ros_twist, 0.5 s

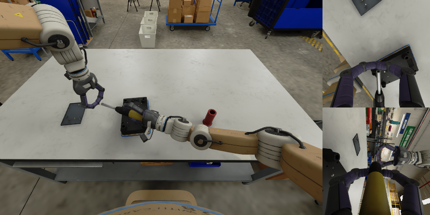R 425 150 161, 36 93 0, -4 2 100, 23, tips 0 -22 130, 0 18 131. L 469 271 152, 1 0 -100, 93 -37 1, 0, tips 0 6 129, 0 -6 130. Base. Head 0 50. Camera 102 1 572, 64 0 -77, 0 -100 0

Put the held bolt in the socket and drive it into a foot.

right_twist: {linear: {x: 0.000, y: 0.000, z: 0.000}, angular: {x: 0.00, y: 0.00, z: 0.00}}
right_gripper: {position: 0.008}
right_thumb: {thumb_x: 0.000, thumb_y: 0.000, thumb_z: 0.000}
right_index: {index_x: 0.000, index_y: 0.000, index_z: 0.000}
left_twist: {linear: {x: -0.001, y: -0.021, z: 0.001}, angular: {x: 0.00, y: -0.03, z: 0.00}}
left_gripper: {position: 0.001}
left_thumb: {thumb_x: 0.000, thumb_y: 0.000, thumb_z: 0.000}
left_index: {index_x: 0.000, index_y: 0.000, index_z: 0.000}
cmd_vel: {linear: {x: 0.000, y: 0.000}, angular: {z: 0.000}}
head: {pan: 0.00, tilt: 0.00}
